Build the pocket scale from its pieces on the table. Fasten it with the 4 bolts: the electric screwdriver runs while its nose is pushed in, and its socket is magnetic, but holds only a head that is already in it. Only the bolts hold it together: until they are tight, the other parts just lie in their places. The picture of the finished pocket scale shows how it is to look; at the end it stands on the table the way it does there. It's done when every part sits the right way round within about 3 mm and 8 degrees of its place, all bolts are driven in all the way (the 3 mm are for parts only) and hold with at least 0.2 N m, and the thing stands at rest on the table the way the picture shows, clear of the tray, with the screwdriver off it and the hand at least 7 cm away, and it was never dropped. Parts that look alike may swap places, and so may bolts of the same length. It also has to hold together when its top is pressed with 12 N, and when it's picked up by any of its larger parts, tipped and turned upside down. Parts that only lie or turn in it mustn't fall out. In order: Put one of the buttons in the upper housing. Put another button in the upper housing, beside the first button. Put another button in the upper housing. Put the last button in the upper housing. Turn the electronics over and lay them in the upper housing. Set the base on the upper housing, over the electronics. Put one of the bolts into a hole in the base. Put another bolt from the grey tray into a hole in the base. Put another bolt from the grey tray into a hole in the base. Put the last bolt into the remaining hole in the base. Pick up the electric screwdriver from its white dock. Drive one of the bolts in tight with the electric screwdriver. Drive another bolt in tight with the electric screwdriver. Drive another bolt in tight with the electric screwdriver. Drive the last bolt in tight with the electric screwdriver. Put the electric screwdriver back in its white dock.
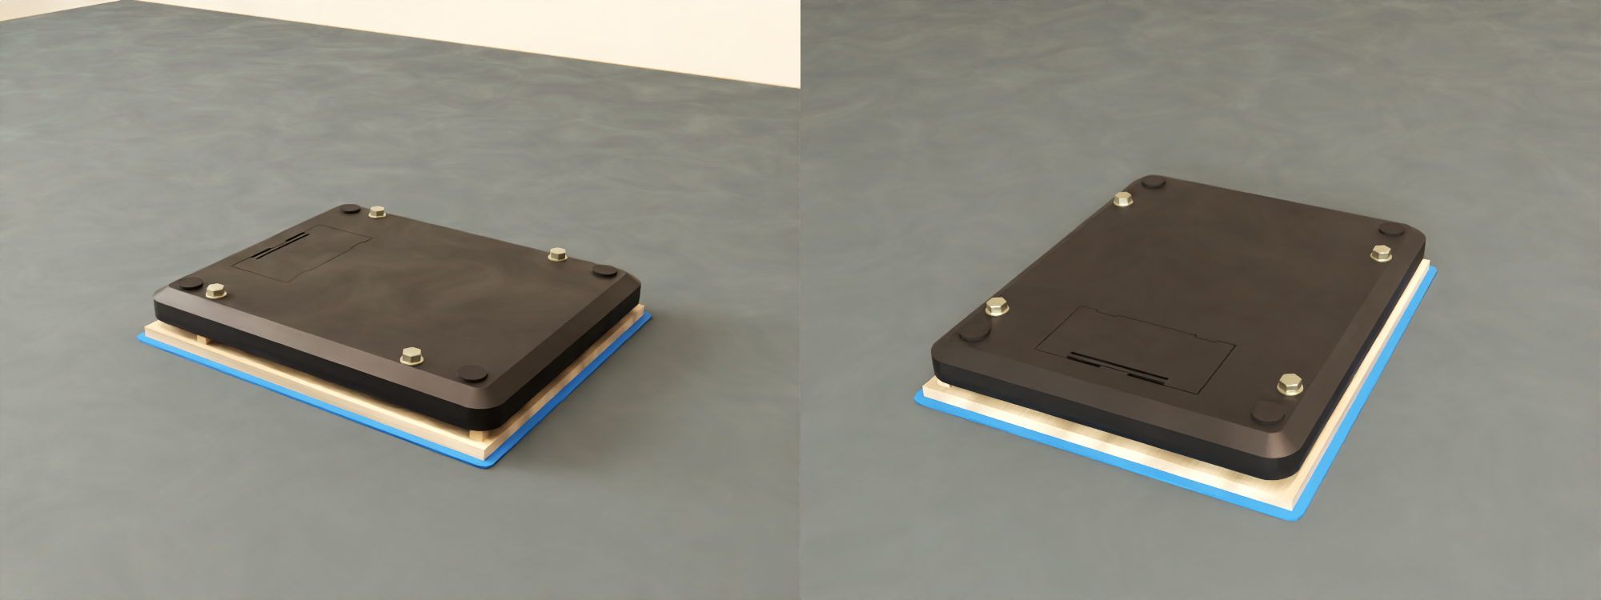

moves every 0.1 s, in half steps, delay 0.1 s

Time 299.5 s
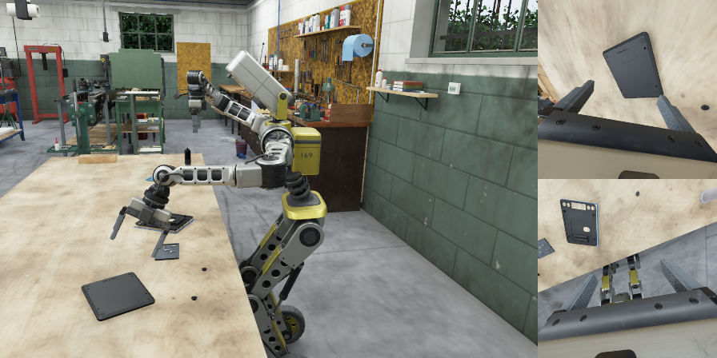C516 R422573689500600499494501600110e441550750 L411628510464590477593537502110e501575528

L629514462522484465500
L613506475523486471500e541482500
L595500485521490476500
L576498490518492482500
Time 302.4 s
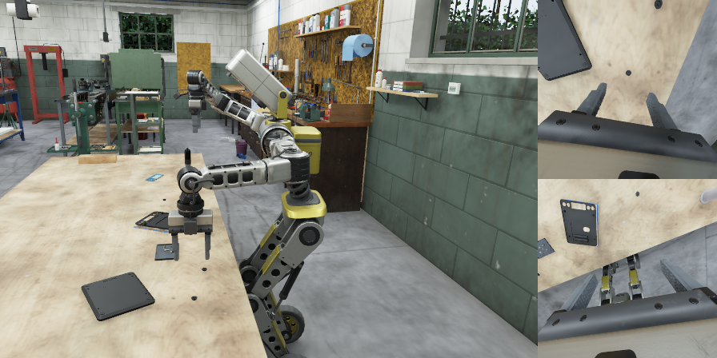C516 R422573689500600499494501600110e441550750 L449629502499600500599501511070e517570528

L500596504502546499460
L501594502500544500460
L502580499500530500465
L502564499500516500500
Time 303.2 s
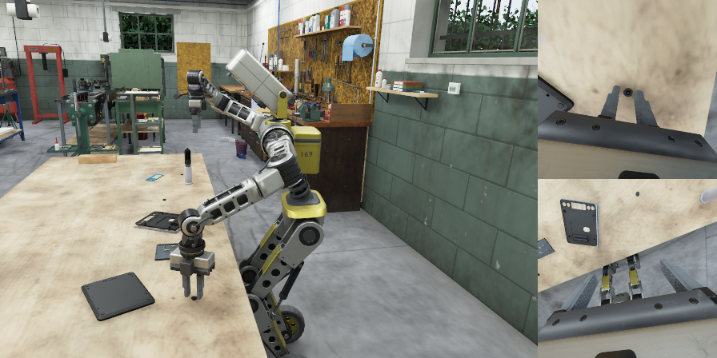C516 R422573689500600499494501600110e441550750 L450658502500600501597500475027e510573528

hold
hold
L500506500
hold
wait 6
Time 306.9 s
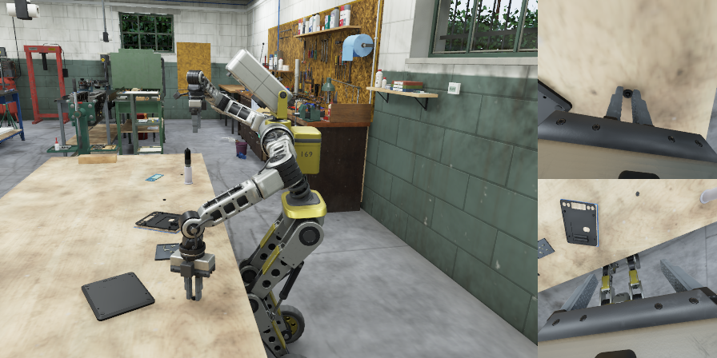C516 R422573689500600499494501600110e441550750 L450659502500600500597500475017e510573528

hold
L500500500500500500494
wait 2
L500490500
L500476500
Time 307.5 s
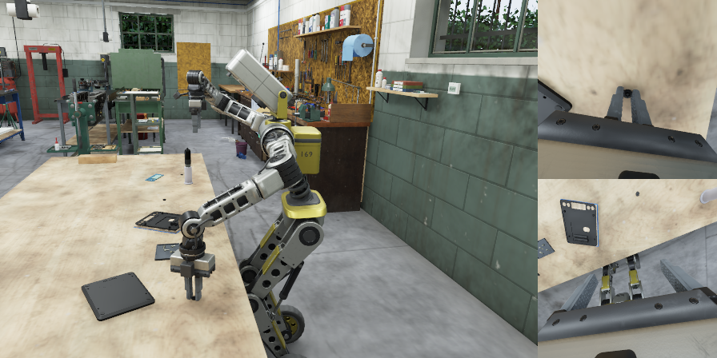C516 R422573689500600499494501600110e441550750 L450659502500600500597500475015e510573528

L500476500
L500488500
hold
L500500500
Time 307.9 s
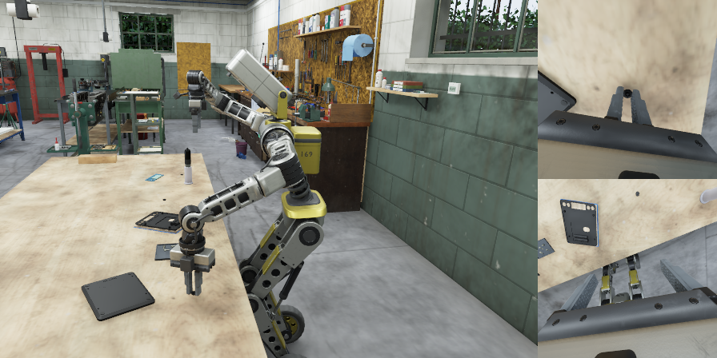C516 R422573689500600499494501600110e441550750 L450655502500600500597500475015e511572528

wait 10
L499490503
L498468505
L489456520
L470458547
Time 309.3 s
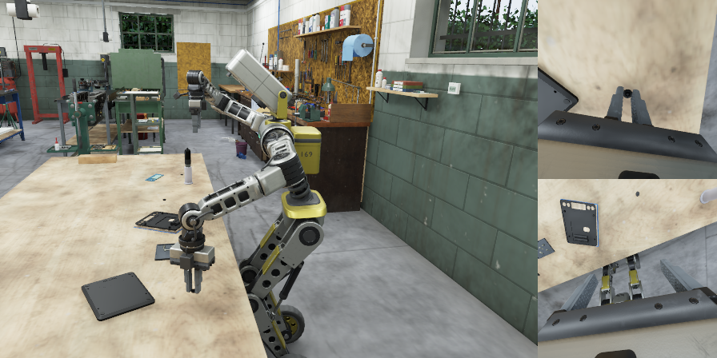C516 R422573689500600499494501600110e441550750 L449652503500600500597500475015e512572528

L454470573500502500500
L448484584
L446494585
L446500585
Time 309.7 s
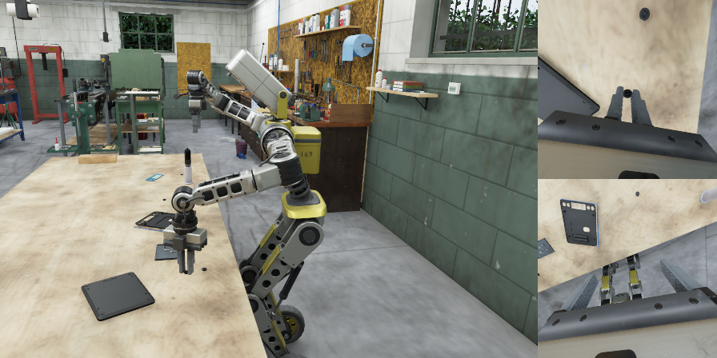C516 R422573689500600499494501600110e441550750 L441646516500600500597500474015e510572528

L447500587
L449502588
L448502588
L446502589502502499500
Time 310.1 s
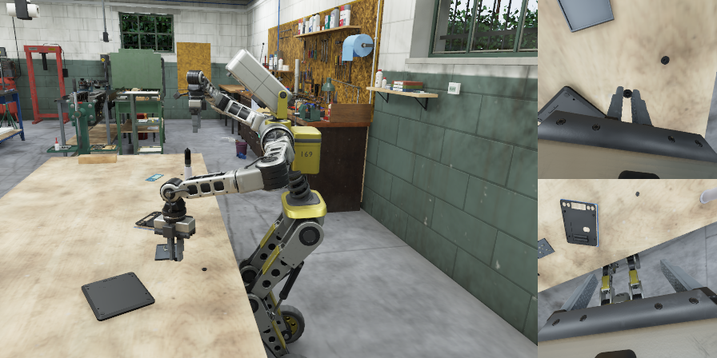C516 R422573689500600499494501600110e441550750 L430646534500600500597500474015e500576528

L446500589
L448496588e432514519
L448496588
L448498590501502502500
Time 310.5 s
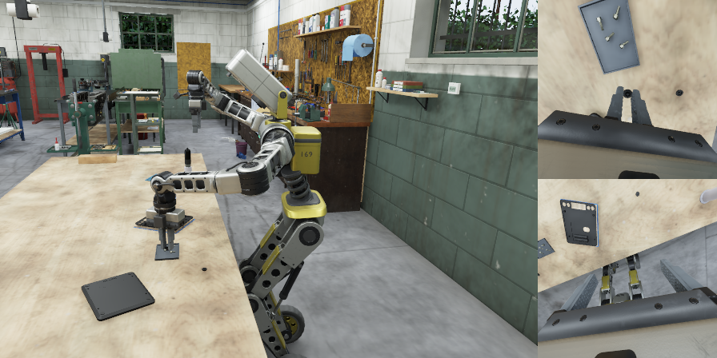C516 R422573689500600499494501600110e441550750 L419645554501600501596500473015e486580531

L450502590
L449498586
L448498584
L449498588
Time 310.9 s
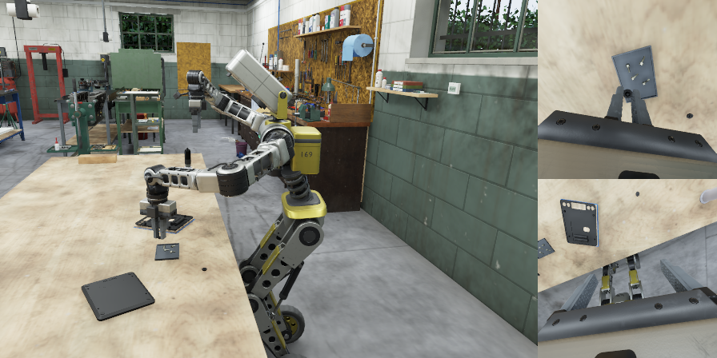C516 R422573689500600499494501600110e441550750 L408645573500600501596500472015e471584538

L448500588e428504557
L445500587
L445500587
L445500587
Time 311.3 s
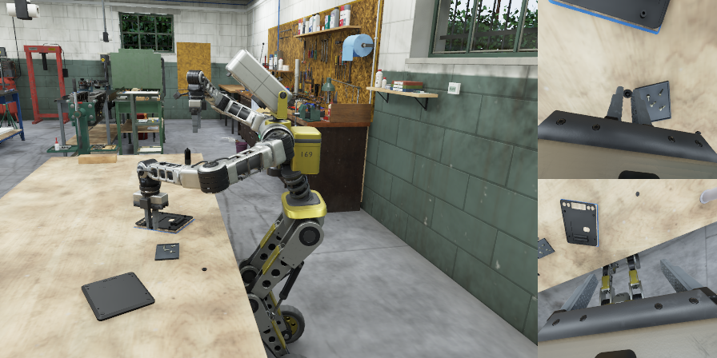C516 R422573689500600499494501600110e441550750 L396645591500600501596500472015e456585551

L445500587498502501500
L445502587
L445504587
L446506585
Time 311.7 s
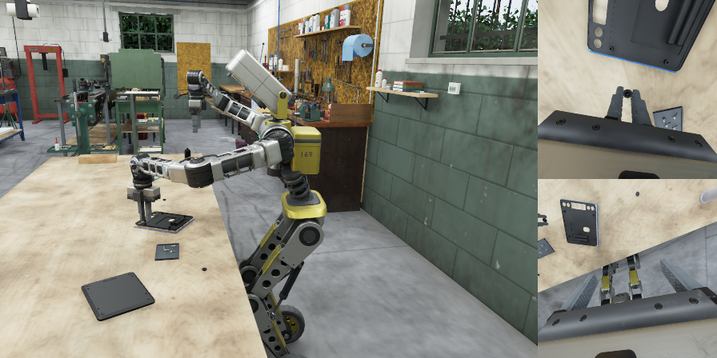C516 R422573689500600499494501600110e441550750 L385645610501600500596499472015e443586569

L453514575
L467528552501502502500
L482538529
L492538512501500502500
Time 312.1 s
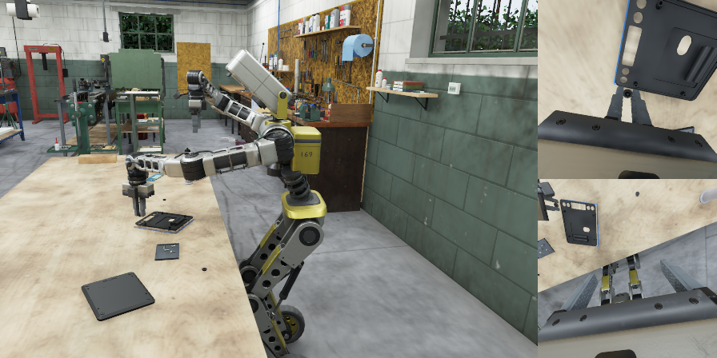C516 R422573689500600499494501600110e441550750 L375648626501600500596499471015e437587589

L497528503
hold
L499504498
hold
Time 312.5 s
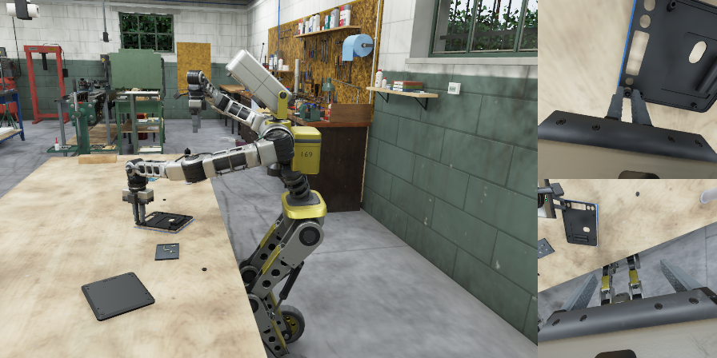C516 R422573689500600499494501600110e441550750 L374654627500600501596500471015e437590592

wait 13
L501502502
L501506502
L501510502
L501510502
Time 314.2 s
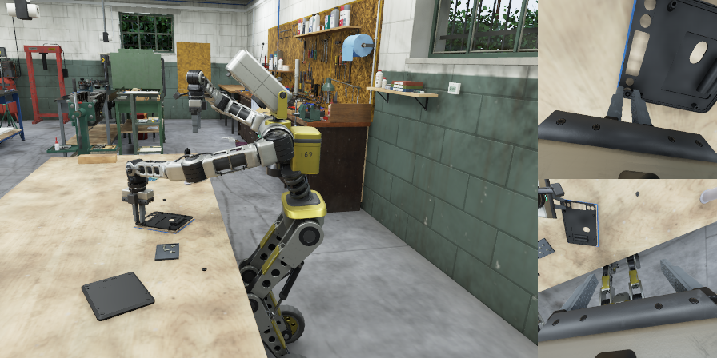C516 R422573689500600499494501600110e441550750 L374655627500600501596500471015e437590593

hold
L501504502
hold
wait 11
L501504502500500500514
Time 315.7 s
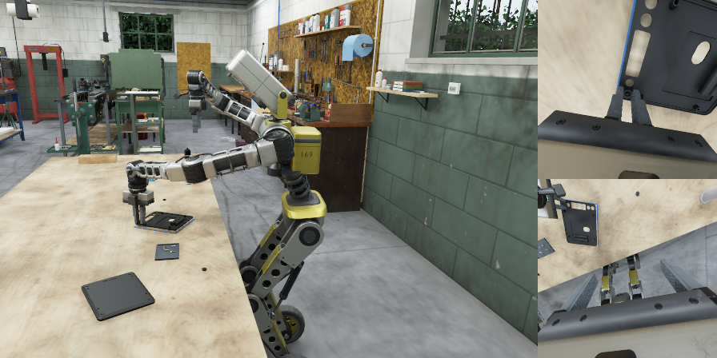C516 R422573689500600499494501600110e441550750 L374656627500600500596500471015e437591593

L501504502500500500505
L501504502
L502502499
L502500499
L502496499
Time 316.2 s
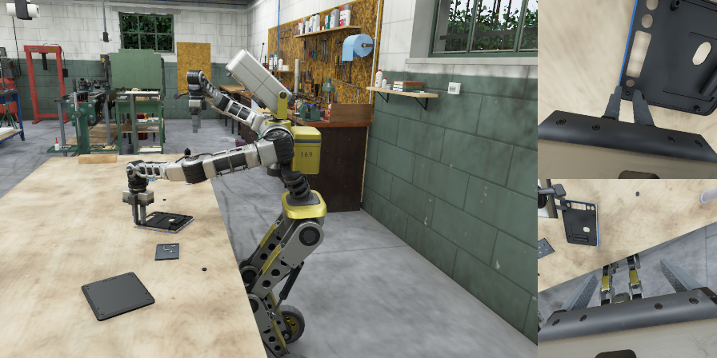C516 R422573689500600499494501600110e441550750 L374656628499600500596501471020e437591593

L502488499
L500488500
hold
hold
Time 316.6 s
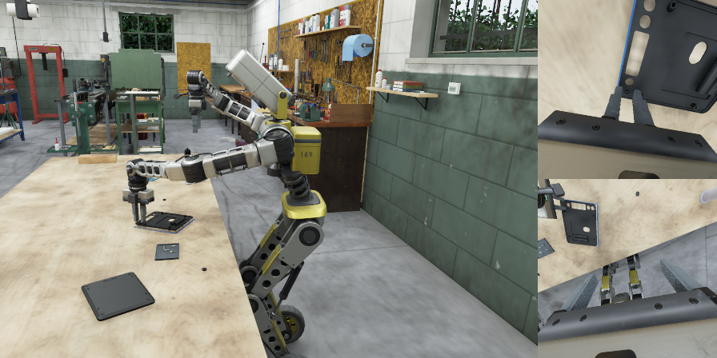C516 R422573689500600499494501600110e441550750 L374654628500600500596501471020e437590592

L500500500500500500480
hold
hold
hold
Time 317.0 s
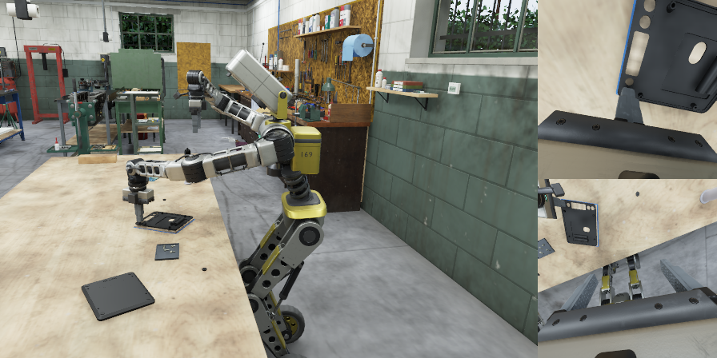C516 R422573689500600499494501600110e441550750 L374654628500600500596501471000e437590592

hold
L500504500
L500508500
L500510500
L498510501
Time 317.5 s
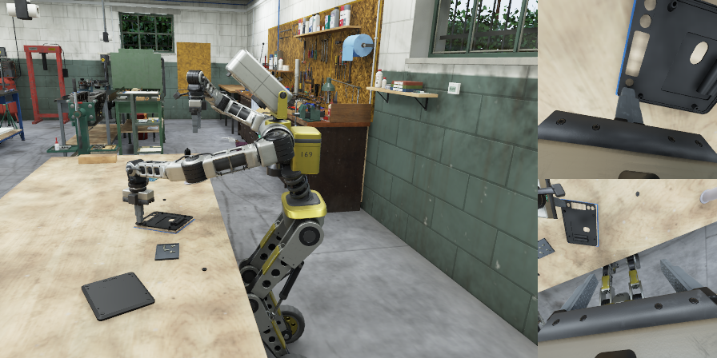C516 R422573689500600499494501600110e441550750 L374655628500600500596500471000e437590592

hold
hold
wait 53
L500498500
L504476498500498500500e497482486
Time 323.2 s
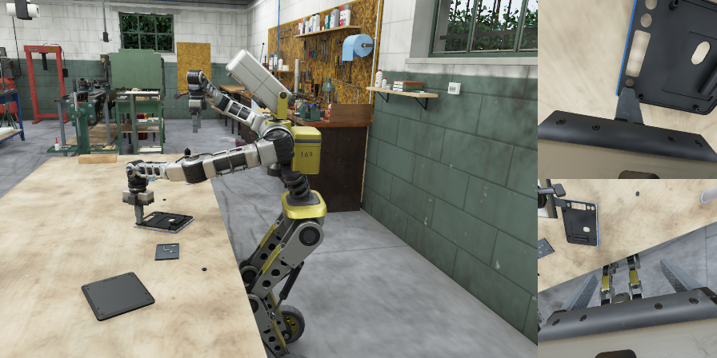C516 R422573689500600499494501600110e441550750 L374656628500600500596500471000e437591593

L511454489500496500527
L531444466500494500500
L553454444500494500500
L564472429500492500500
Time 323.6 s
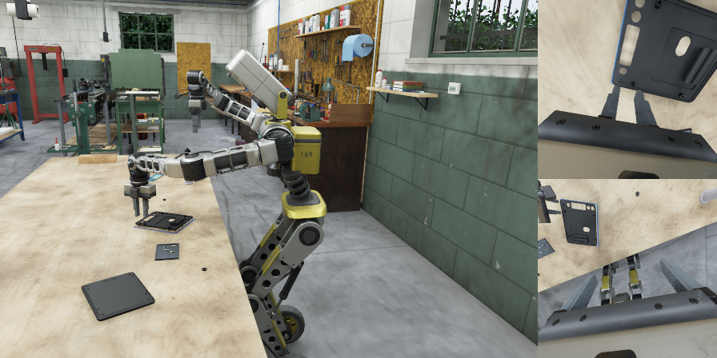C516 R422573689500600499494501600110e441550750 L379647623499600500597501474027e437587585

L568490424501490497500
L571498421501490497500
L571498419499492498500e560494408
L572498417499492498500
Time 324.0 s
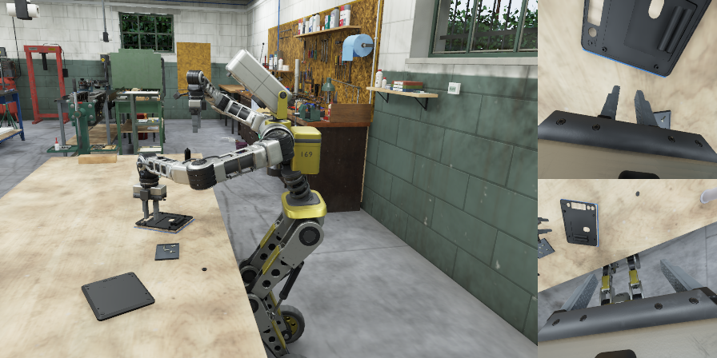C516 R422573689500600499494501600110e441550750 L393644607499600500598501481027e447587562

L572500417499492498500
L572502418500490500500
L572502418500490500500
L573502420501492497500
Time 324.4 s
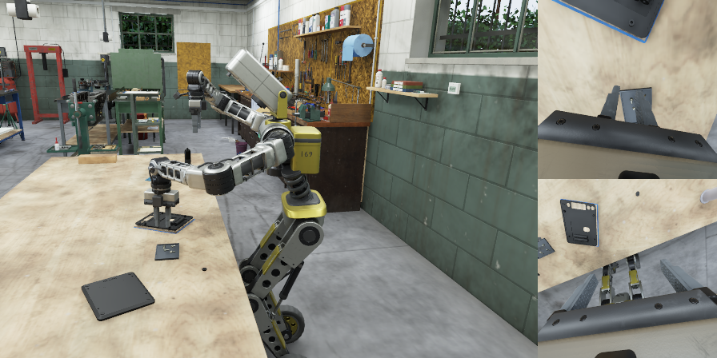C516 R422573689500600499494501600110e441550750 L408644589499600500599501487027e462585545

L572500423501492497500
L572498423499492498500
L573496420500492500500
L573500420500492500500
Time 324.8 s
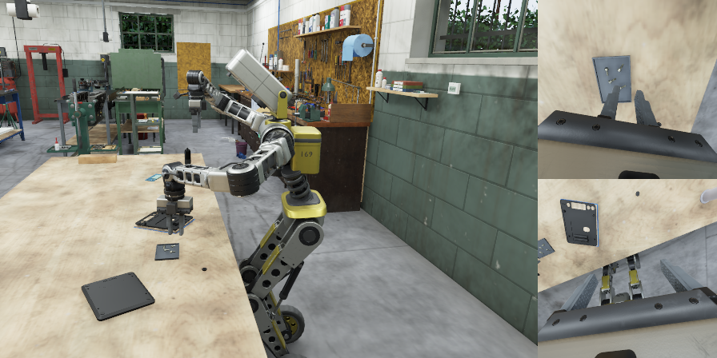C516 R422573689500600499494501600110e441550750 L424643572499600500600501493027e481582533

L571502421499490498500
L570500422499490498500
L569496420500492500500
L568498423500492500500
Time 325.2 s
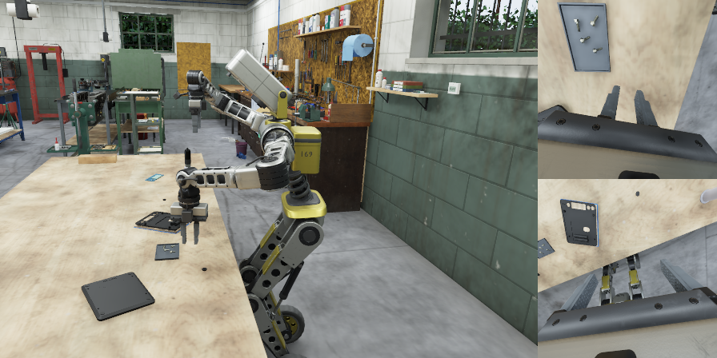C516 R422573689500600499494501600110e441550750 L439643555499600500600501500027e502575528

L559504433499492498500
L538518456499494498500e543490504
L520524479500496500500
L508516493
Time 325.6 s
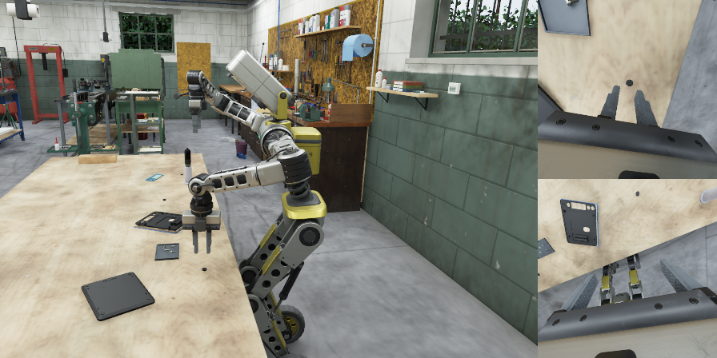C516 R422573689500600499494501600110e441550750 L450646543500600500600500505027e517569528

hold
hold
hold
hold
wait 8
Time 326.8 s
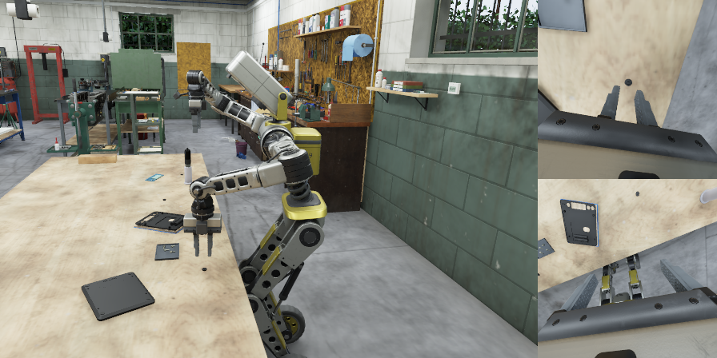C516 R422573689500600499494501600110e441551750 L450647543499600500600501505027e518570528

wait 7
L500492500500490500500
L500476500500474500500
L500478500500452500500
L500496500500432500500
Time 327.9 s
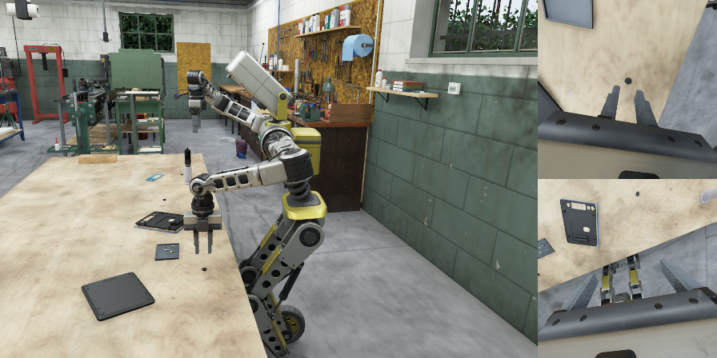C516 R422573689500600499494501600110e441551750 L450644543499600500598501519027e518569528

L503512501500420500500
L503520501500416500500
L503528501500420500500
L503536501500424500500
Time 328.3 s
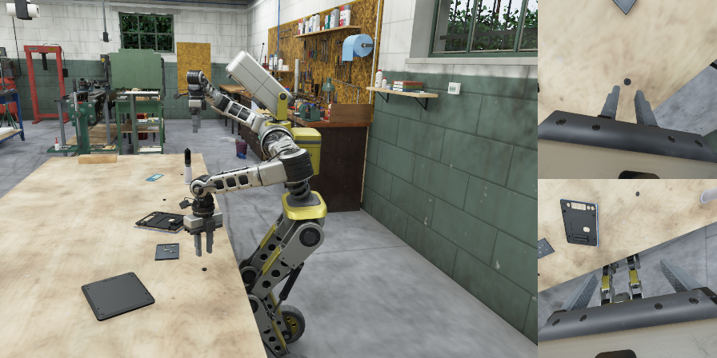C516 R422573689500600499494501600110e441551750 L450646543500600500572500570027e518569528

L503542503500442500500
L503546503500468500500
L501540502500488500500
L499532498
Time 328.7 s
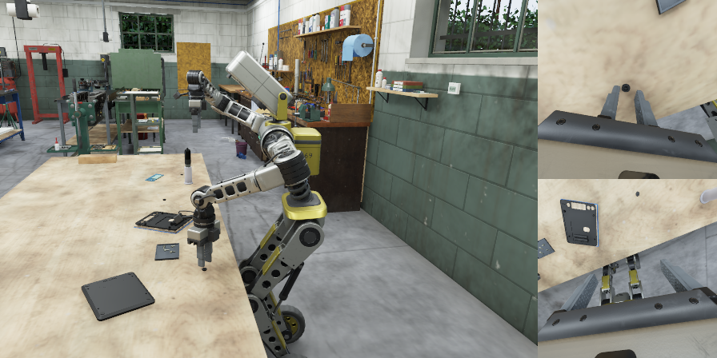C516 R422573689500600499494501600110e441551750 L451655543500600500543500590027e515571528

L499522498
L500516500
L500510500
hold
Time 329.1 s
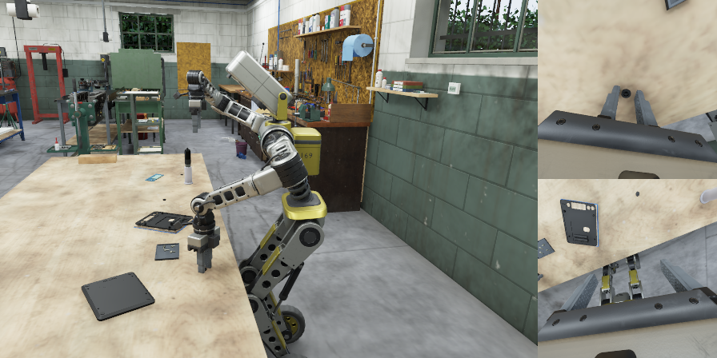C516 R422573689500600499494501600110e441551750 L451660543500600500543500590027e514572528

hold
L500506500500500500500
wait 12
L499502498500502500500
L498498496500504500500
L498496496500504500500
hold
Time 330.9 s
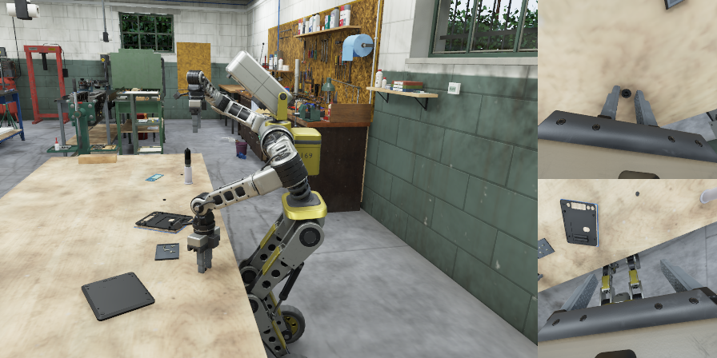C516 R422573689500600499494501600110e441551750 L451659543500600500544500590027e514572528

hold
L500500500500500500489
hold
hold
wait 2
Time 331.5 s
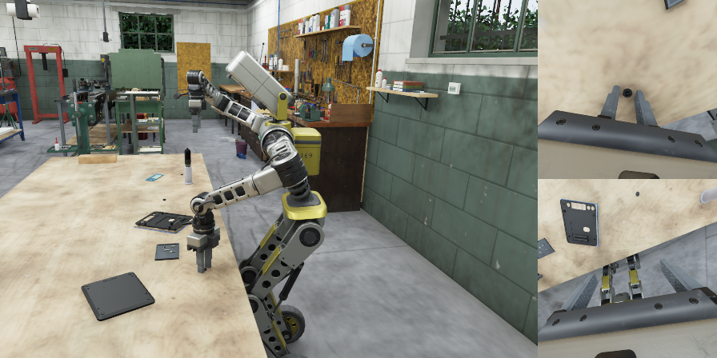C516 R422573689500600499494501600110e441551750 L451659543500600500545500589027e514572528

hold
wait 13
L500500500500500500494
hold
L500500500500500500494
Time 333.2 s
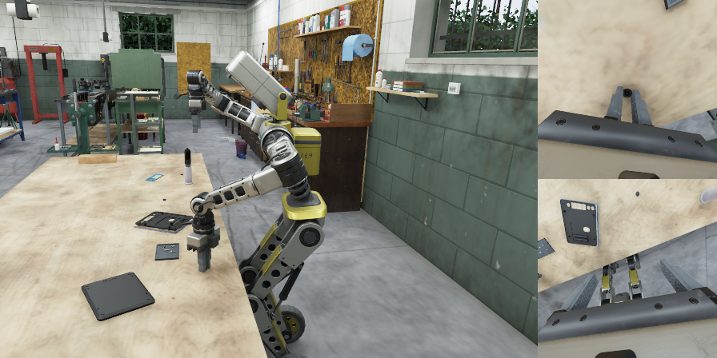C516 R422573689500600499494501600110e441551750 L451659543500600500545500589015e514572528

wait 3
L500494500
L500480500
L498474501
hold
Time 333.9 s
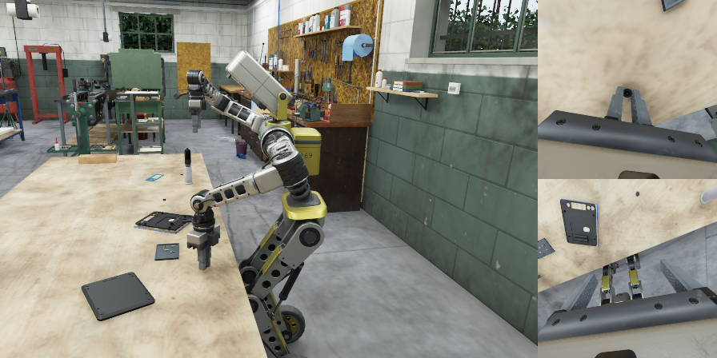C516 R422573689500600499494501600110e441551750 L451656543500600500545500589015e514571528

hold
hold
hold
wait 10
L499486503500496500500
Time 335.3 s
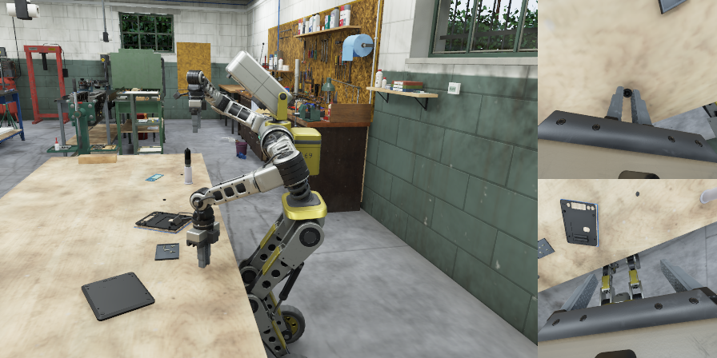C516 R422573689500600499494501600110e441551750 L451655543500600500545500589015e515571528

L496464506500490500500
L480454521500480500500
L458458545500466500500
L442472565500458500500
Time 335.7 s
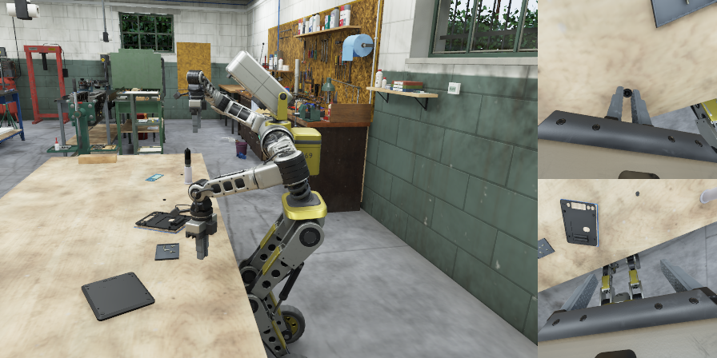C516 R422573689500600499494501600110e441551750 L448648546500600500535500594015e515571528

L436488576500458500500
L436498580500458500500
L433500579500458500500e409536516
L430500578501458502500
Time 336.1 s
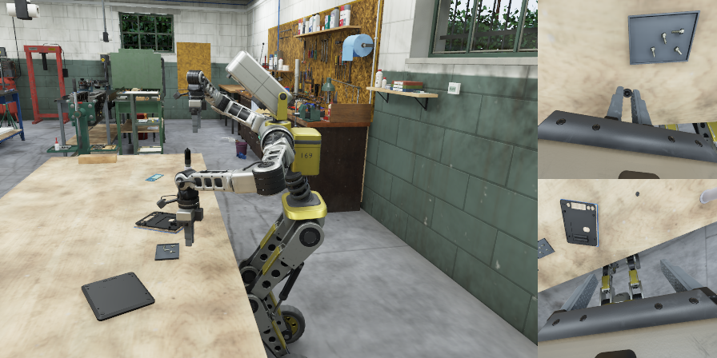C516 R422573689500600499494501600110e441551750 L434646562500600500504500600015e500579528

L431502580501458502500
L432502582498456501500e405530537
L429498581498456501500
L428496582500458500500
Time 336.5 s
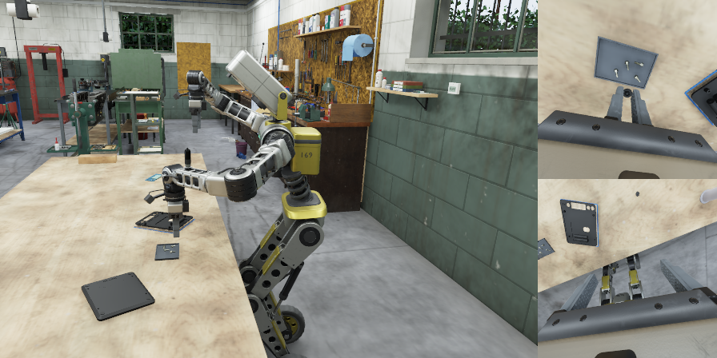C516 R422573689500600499494501600110e441550750 L419646579500600500473500596015e479586535

L430498583501458502500
L432500582501458502500
L433500579501458502500
L435500579501458502500
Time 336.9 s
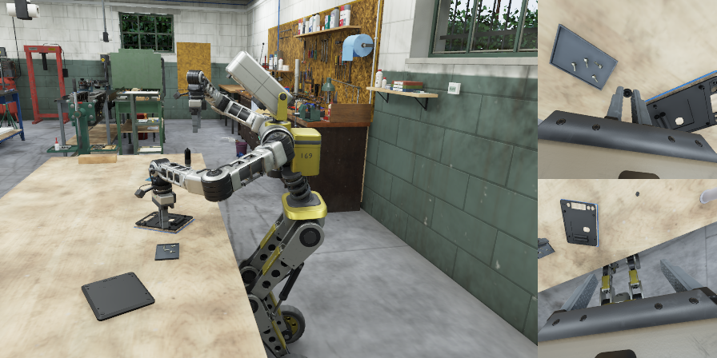C516 R422573689500600499494501600110e441551750 L405646597500600500444500583015e461591547

L436502580501458502500
L434500581500458500500e439498588
L432498582498456501500
L432498582499458503500
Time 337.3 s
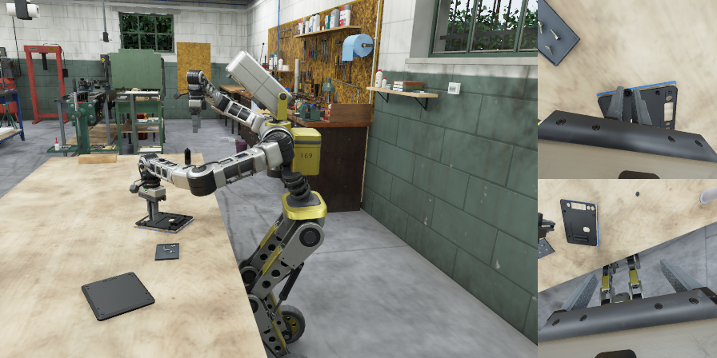C516 R422573689500600499494501600110e441551750 L390646614501600500421501562015e447592565

L434502581501458502500
L445514566501464502500
L460532545499472503500
L477540522501480502500
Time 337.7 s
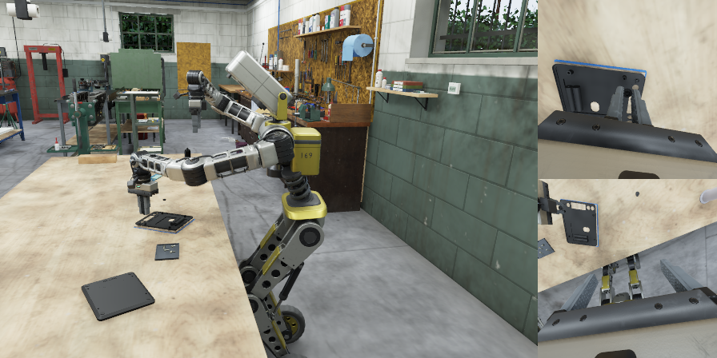C516 R422573689500600499494501600110e441551750 L378647630501600500407501537015e438591587

L489540509501488502500
R500500500 L494528502501494502500
hold
L499502498
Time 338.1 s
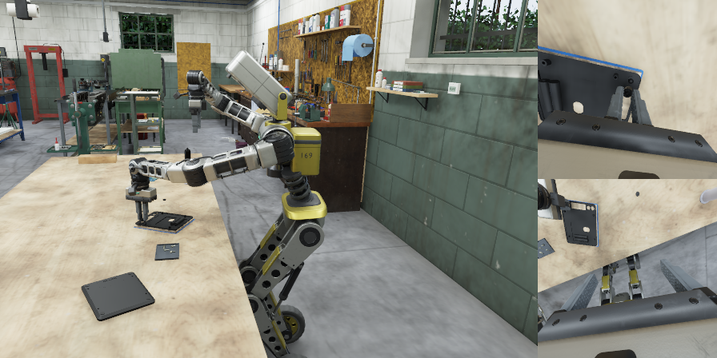C516 R422573689500600499494501600110e441551750 L376654632500600500404500529015e437594594

hold
hold
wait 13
L500504500
L497508499
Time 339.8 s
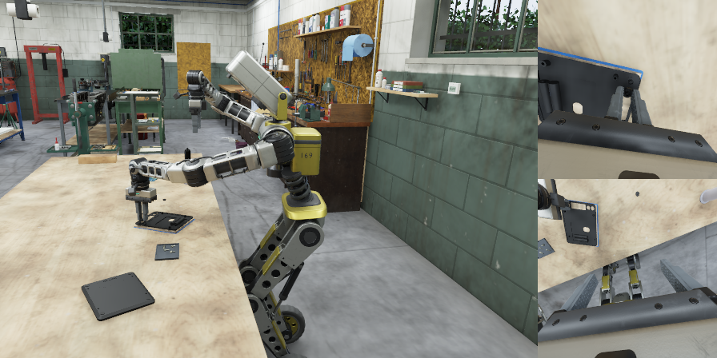C516 R422573689500600499494501600110e441551750 L376654632500600500404500529015e437594594

L497510499
L500508500
L501506502
hold
